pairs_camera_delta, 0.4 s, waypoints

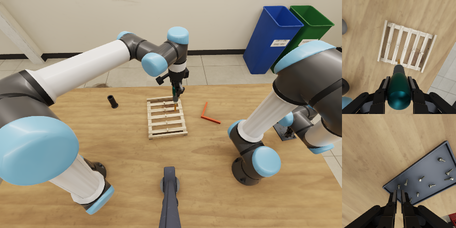R 708 121 884, 18 61 77, 48 -74 48, 8. L 26 -120 740, 0 54 84, -38 -78 50, 37. Camera 850, 0 -53 -85

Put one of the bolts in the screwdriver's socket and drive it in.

R: position x=+0 y=+3 z=+5 rotation rx=+0.0 ry=+0.1 rz=+0.0 grip=+1 | L: position x=+0 y=-1 z=-1 grip=-10
